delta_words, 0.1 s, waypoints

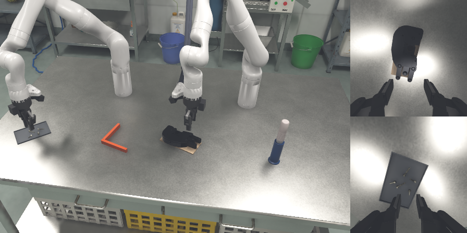R -650 906 1041, -4 100 -5, 78 0 -63, 32. L 69 854 998, 0 100 -1, 33 1 94, 62. Camera 978, 0 64 77, 100 0 0

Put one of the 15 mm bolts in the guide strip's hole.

R right 0 L right 69 up 32 near 21 tipaway 1 ccw 10 open 1
